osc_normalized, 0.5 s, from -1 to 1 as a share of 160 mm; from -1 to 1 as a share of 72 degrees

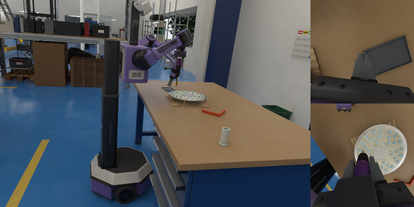R 435 37 283, 6 16 -99, 94 -35 0, 35. L 458 256 69, -24 12 -96, 48 88 -1, 2. Base. Camera -311 -1701 523, 30 91 -29, 95 -29 8

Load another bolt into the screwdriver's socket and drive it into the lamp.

[0.000, 0.000, 0.000, 0.000, 0.000, 0.000, 1.00, -0.286, -0.377, 0.027, 0.018, 0.324, 0.427, 1.00, 0.000, 0.000, 0.000]
